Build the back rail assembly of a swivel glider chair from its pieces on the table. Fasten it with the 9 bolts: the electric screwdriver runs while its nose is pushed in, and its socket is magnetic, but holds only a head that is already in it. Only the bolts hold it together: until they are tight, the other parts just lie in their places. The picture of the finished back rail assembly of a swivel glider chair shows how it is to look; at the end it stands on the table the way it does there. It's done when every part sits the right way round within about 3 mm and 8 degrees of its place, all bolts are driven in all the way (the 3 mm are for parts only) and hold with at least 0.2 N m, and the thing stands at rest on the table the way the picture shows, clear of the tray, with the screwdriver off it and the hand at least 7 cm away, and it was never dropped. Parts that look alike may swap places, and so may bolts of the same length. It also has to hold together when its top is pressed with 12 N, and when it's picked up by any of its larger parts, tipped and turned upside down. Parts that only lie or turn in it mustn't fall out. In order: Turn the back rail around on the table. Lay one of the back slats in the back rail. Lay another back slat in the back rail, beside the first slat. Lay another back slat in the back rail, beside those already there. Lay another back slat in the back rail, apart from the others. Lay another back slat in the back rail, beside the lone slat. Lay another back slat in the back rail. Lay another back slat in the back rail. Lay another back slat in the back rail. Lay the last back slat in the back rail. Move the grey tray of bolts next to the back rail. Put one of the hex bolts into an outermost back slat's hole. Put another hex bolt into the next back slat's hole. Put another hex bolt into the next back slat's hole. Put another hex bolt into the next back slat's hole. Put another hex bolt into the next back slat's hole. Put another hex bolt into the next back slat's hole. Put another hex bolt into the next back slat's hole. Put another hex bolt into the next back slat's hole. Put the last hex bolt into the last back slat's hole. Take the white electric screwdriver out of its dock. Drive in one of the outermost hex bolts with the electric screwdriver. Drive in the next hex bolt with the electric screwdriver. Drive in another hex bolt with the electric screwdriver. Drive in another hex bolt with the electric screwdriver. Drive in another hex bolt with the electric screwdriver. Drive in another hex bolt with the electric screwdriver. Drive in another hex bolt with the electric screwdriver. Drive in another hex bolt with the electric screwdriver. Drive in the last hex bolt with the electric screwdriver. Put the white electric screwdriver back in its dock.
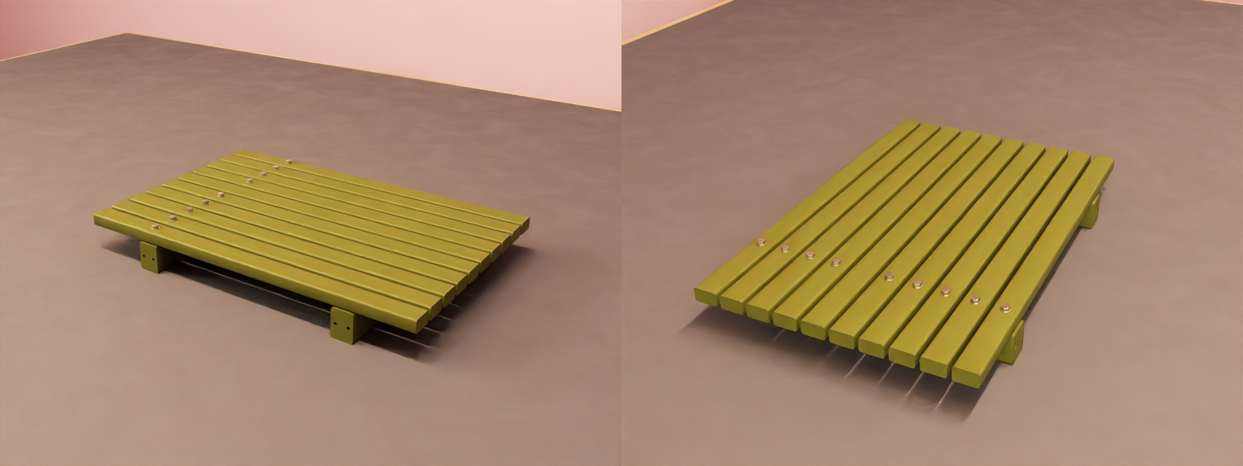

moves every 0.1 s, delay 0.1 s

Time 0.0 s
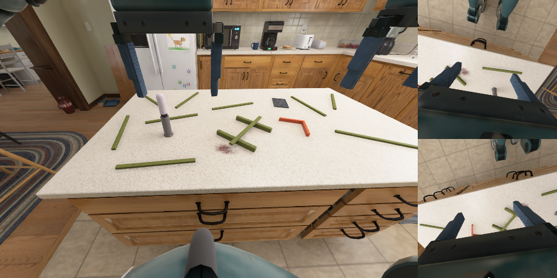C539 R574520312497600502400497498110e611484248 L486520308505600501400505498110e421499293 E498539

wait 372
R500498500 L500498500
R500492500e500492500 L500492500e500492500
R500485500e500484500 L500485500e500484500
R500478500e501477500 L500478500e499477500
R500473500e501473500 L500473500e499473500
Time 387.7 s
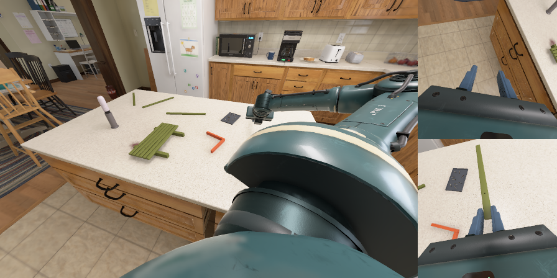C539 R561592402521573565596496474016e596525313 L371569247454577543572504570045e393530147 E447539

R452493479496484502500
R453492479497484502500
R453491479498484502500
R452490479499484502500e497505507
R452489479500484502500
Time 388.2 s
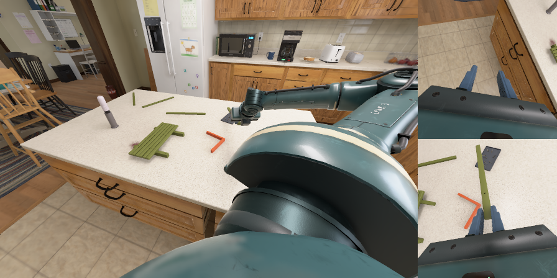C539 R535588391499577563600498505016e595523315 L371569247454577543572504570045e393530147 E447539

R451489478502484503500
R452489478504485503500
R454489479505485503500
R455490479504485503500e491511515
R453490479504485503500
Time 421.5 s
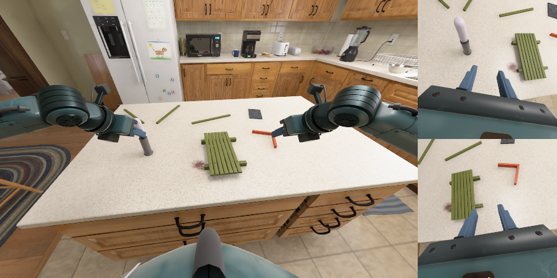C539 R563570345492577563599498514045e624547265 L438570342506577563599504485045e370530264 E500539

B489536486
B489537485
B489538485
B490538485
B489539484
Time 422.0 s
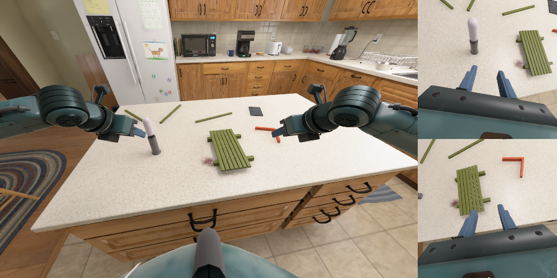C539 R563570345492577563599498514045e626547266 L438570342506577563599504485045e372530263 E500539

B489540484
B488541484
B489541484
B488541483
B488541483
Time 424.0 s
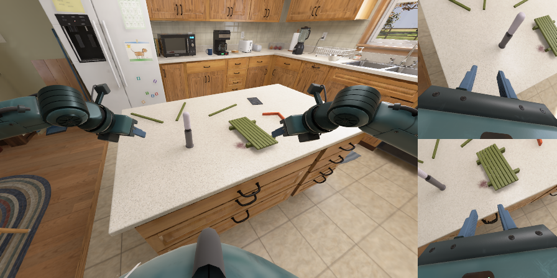C539 R563570345492577563599498514045e626547266 L438570342506577563599504485045e372530263 E500539

B491534486
B491532487
B491531488
B491529488
B492528488
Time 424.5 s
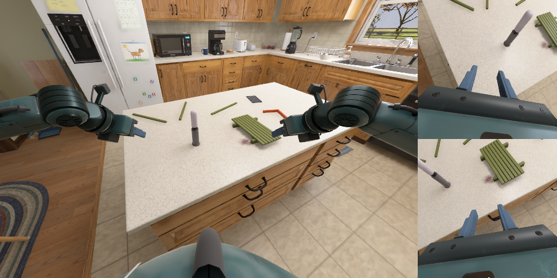C539 R564570345492577563599498514045e626547266 L438570342506577563599504485045e372530263 E500539

B493527489
B493525490
B493524491
B493522491
B494520492
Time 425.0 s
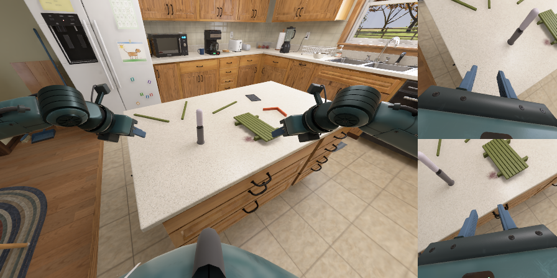C539 R564570345492577563599498514045e626547266 L438570342506577563599504485045e372530263 E500539

B495519493
B495517493
B495515494
B496513495
B497512495
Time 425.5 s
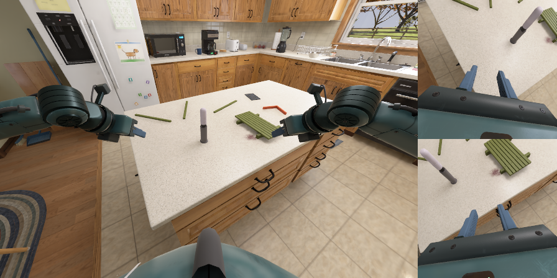C539 R564570345493577563599498514045e626547266 L438570342506577563599504485045e372530263 E500539

B497510496
B498508497
B498506498
B499504498
hold
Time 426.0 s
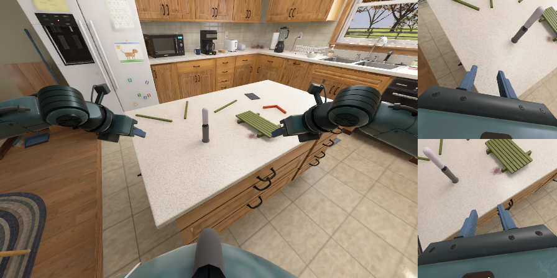C539 R564570345492577563599498514045e626547266 L438570342506577563599504485045e372530263 E500539

B500501499
B499502496
B498504492
B496507489
B495510485
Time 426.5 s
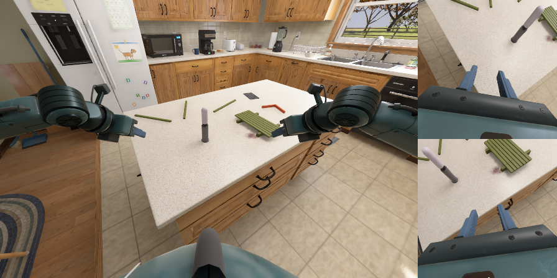C539 R563570345492577563599498514045e626547266 L438570342506577563599504485045e372530263 E500539

B495512481
B494514477
B493517474
B492519471
B491521467
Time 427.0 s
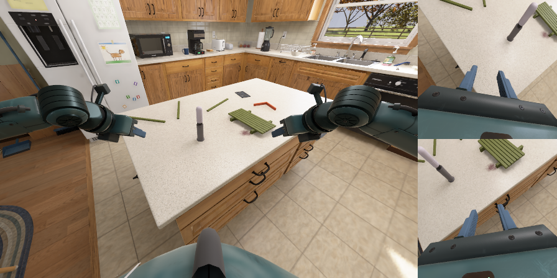C539 R563570345492577563599498514045e626547266 L438570342506578563599504485045e372530263 E500539

B490522463
B489524461
B488527458
B488529455
B488530452
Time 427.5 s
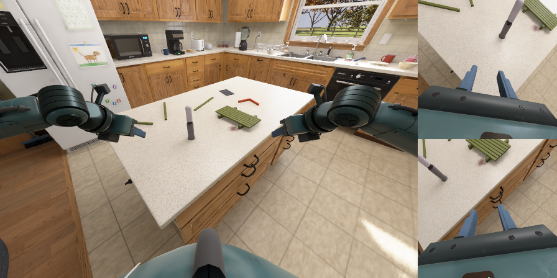C539 R563570345492577563599498514045e626547266 L438570342506578563599504485045e372530263 E500539

B487531449
B486533447
B485535445
B485537443
B485538441
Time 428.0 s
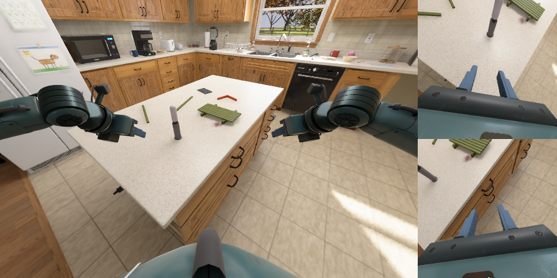C539 R563570345492577563599498514045e626547266 L438570342506578563599504485045e372530263 E500539

B484538439
B484539437
B484540436
B484541436
B483541435
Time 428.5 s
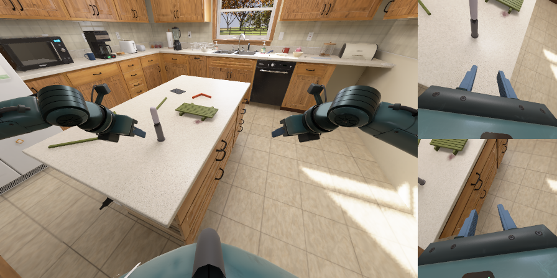C539 R563570345492577563599498514045e626547266 L438570342506577563599504485045e372530264 E500539

B483541435
B483542434
B483542433
B483542433
B483542434
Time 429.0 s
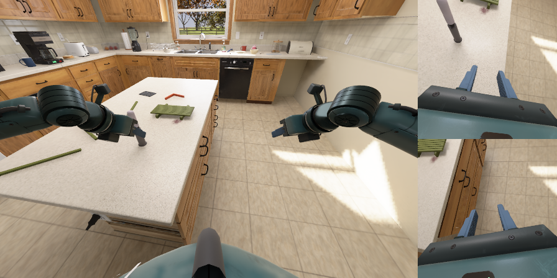C539 R564570345492577563599498514045e626547266 L438570342506578563599504485045e372530263 E500539

B483542435
B484541435
B484540437
B484540437
B484539438
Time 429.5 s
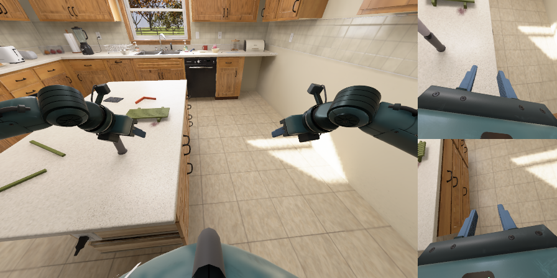C539 R563570345492577563599498514045e626547266 L438570342506578563599504485045e372530263 E500539

B485538440
B485536442
B485535444
B486534446
B486532449
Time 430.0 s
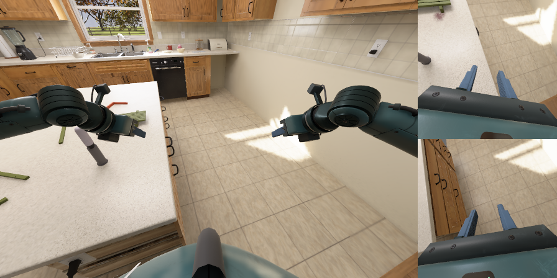C539 R563570345492577563599498514045e626547266 L438570342506578563599504485045e372530263 E500539

B487530452
B488529454
B489528457
B489526459
B490523462
